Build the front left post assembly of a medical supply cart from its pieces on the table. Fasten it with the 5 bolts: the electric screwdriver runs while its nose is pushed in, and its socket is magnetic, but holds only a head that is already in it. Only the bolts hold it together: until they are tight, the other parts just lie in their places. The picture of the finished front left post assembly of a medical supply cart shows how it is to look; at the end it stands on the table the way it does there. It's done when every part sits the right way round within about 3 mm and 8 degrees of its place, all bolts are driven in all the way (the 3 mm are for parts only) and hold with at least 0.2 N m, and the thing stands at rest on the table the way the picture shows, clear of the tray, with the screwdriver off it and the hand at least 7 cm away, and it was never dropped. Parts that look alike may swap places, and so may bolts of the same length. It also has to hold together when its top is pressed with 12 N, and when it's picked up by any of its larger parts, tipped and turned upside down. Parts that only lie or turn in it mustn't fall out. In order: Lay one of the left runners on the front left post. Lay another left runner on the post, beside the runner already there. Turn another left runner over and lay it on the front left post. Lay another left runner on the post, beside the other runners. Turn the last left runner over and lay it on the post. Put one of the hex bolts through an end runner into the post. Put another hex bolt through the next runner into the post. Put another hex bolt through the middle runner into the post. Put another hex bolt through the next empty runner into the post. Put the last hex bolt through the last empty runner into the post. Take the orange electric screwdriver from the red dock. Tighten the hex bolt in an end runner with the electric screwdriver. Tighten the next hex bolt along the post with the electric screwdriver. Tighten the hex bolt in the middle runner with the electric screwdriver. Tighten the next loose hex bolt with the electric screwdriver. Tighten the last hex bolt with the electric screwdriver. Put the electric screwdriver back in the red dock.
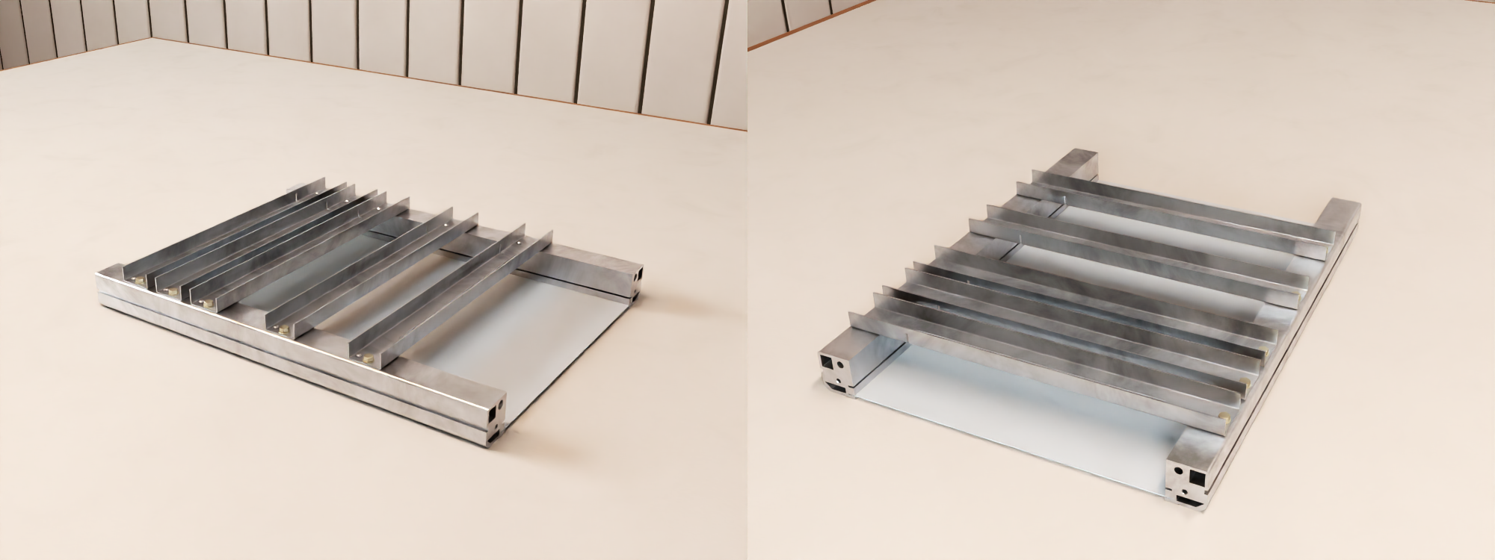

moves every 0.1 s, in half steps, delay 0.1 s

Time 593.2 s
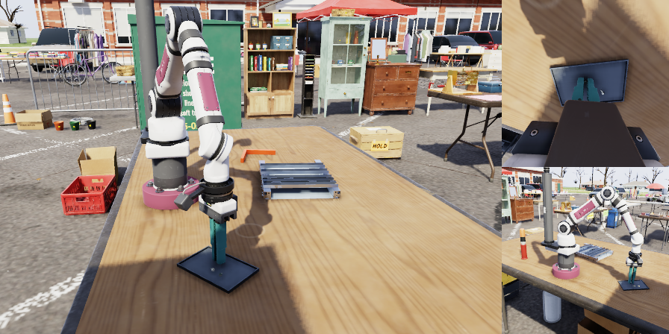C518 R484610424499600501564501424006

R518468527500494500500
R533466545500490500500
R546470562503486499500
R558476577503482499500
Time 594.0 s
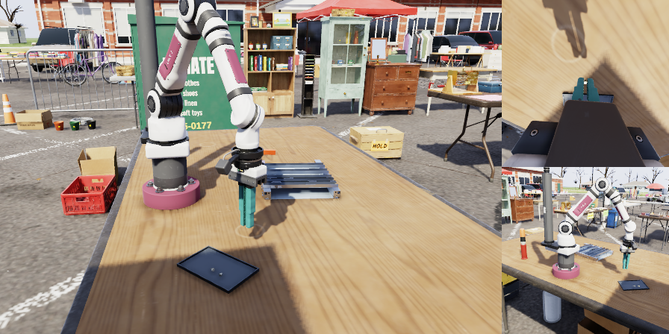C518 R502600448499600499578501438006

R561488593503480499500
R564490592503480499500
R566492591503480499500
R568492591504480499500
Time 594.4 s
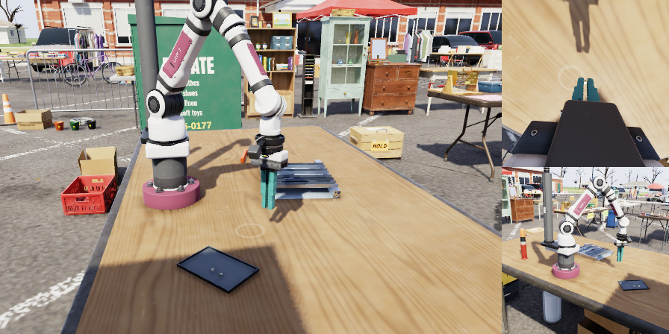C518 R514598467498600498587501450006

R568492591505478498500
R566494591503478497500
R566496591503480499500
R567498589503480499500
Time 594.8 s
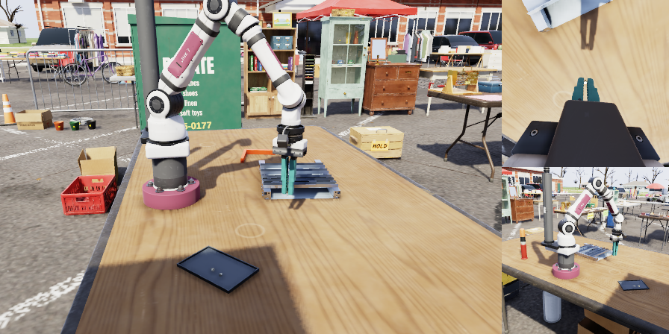C518 R528596486498600498593501464006

R567502589503480499500
R569502589503480497500
R569502589503480497500
R566504591503480499500
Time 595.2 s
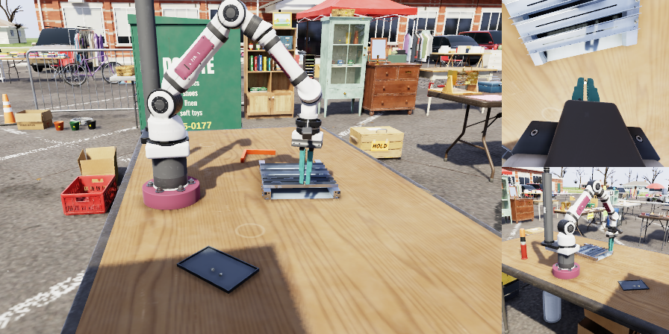C518 R544596507499600499598501480006

R564504592503478499500
R564506592503478499500
R564508590503480499500
R558514583503482497500
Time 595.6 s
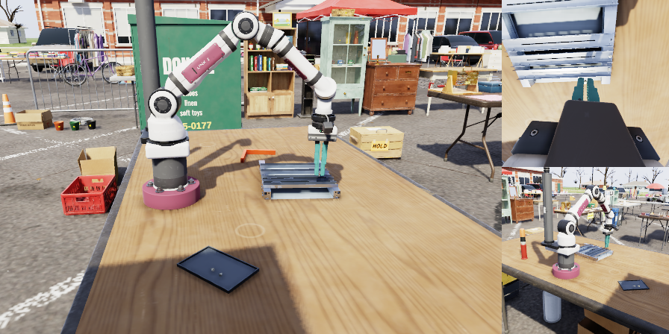C518 R557597526498600498600502495006

R549520572503484497500
R537524551503488497500
R525526532501494498500
R514522515
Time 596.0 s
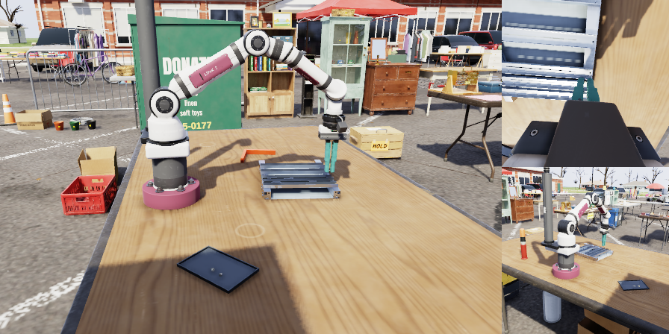C518 R564601537499600499600501503006

R504516506
R502508501
hold
hold
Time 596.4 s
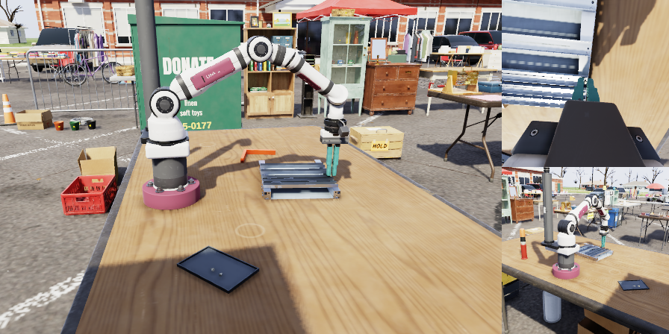C518 R565604538499600499600501504006

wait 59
R500502500
R501504498
R499506496
R499506497
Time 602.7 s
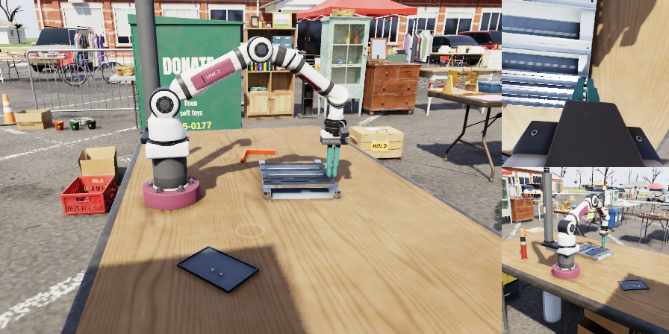C518 R565605537499600499600501504006

R500506500
R500504500500498500500
R500504500
R500506500
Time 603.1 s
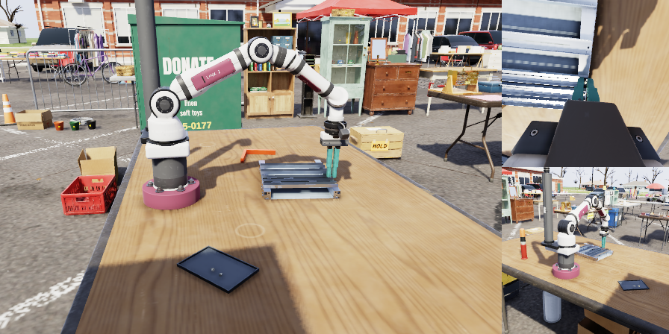C518 R565606537499600499600501504006

R500506500
R501504498
R501504498
R501506498
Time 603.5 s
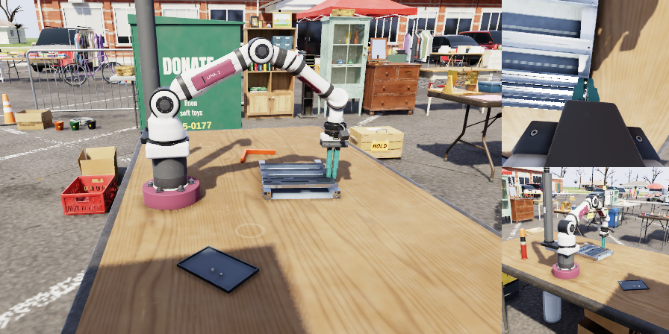C518 R565606537499600499600501504006

hold
R500500500500500500500
hold
hold
hold
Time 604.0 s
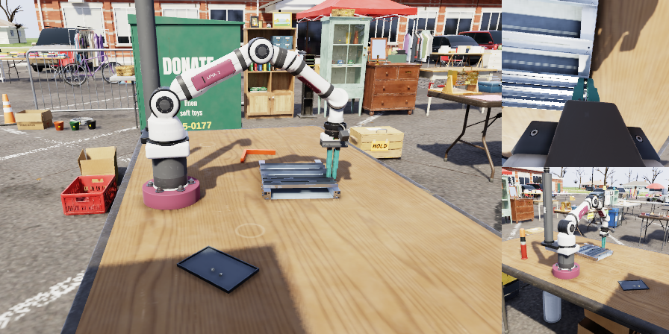C518 R565606537499600500600501504006

hold
hold
hold
hold
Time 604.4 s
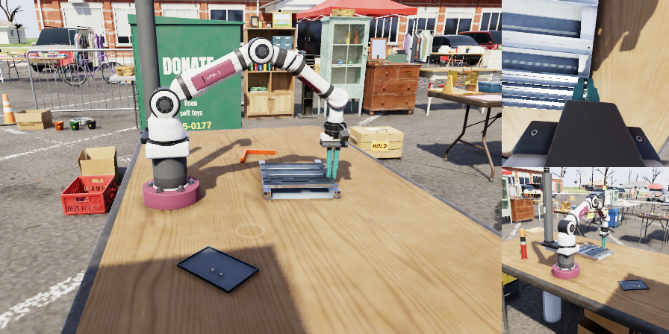C518 R565606537499600499600501504006

hold
hold
hold
hold
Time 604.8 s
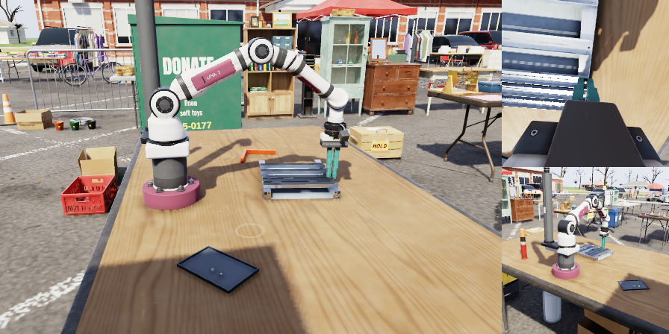C518 R565606537499600499600501504006

hold
hold
hold
hold
hold
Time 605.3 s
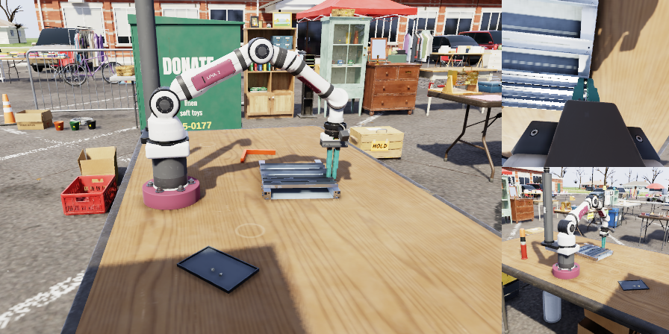C518 R565606537499600499600501504006

hold
hold
hold
hold
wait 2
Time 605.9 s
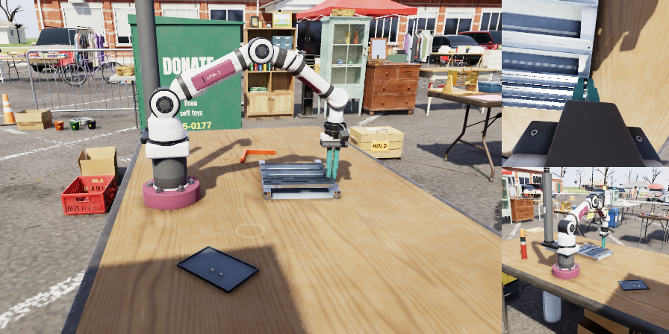C518 R565606537499600499600501504006

hold
hold
hold
hold
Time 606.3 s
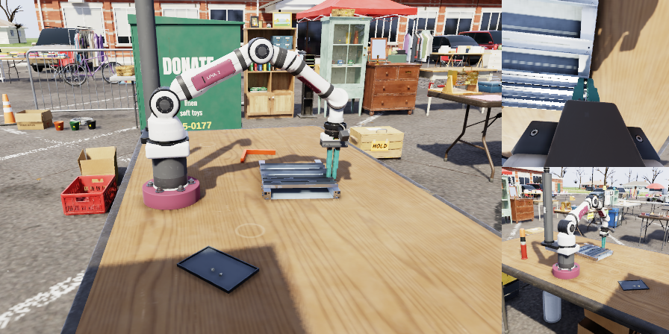C518 R565606537499600499600501504006

hold
hold
hold
hold
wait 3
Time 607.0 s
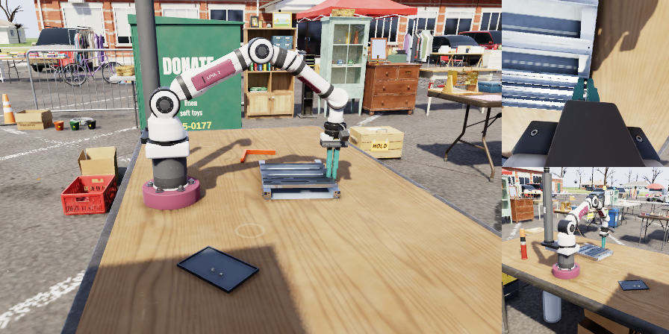C518 R565606537499600499600501504006

hold
hold
hold
hold
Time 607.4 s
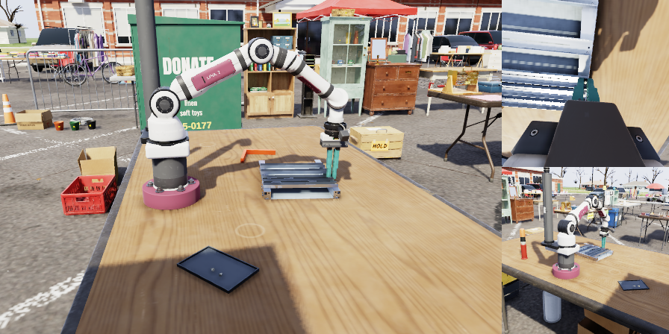C518 R565606537499600499600501504006

hold
hold
hold
hold
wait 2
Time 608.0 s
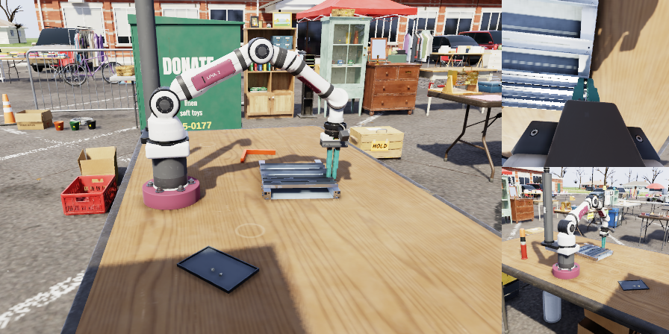C518 R565606537499600499600501504006

hold
hold
hold
hold
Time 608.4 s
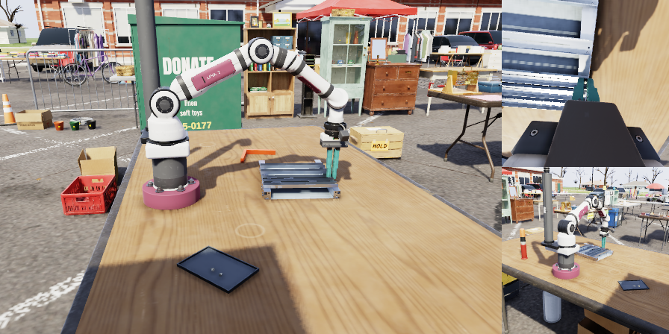C518 R565606537499600499600501504006

hold
hold
hold
hold
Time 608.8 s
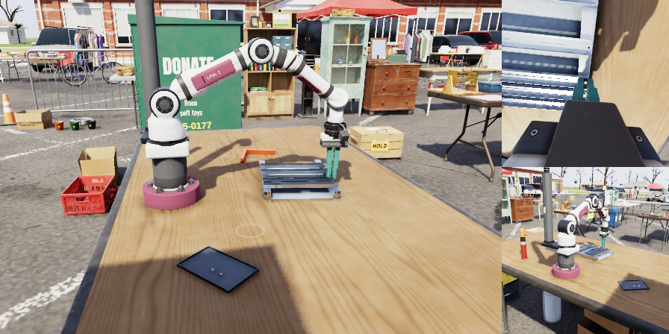C518 R565606537499600499600501504006

hold
hold
hold
hold
hold
